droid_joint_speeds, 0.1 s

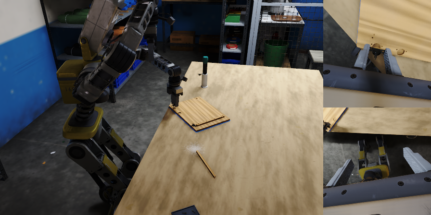R joints 137 30 -84 90 -46 116 -108, 320 -118 492, 0 -1 -100, 1 -100 1, 110. L joints 65 52 -80 106 73 -84 -99, 418 228 48, 0 -1 -100, 48 -88 0, 32. Torso joints 375. Base. Camera 392 -1236 888, -3 86 -51, 100 2 -4

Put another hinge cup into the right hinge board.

[0.00, 0.00, 0.00, 0.00, 0.00, 0.00, 0.00, 0.00, 0.01, 0.00, -0.02, 0.03, -0.09, 0.00, -0.04, 0.79, 0.000, 0.000, 0.000, 0.00]
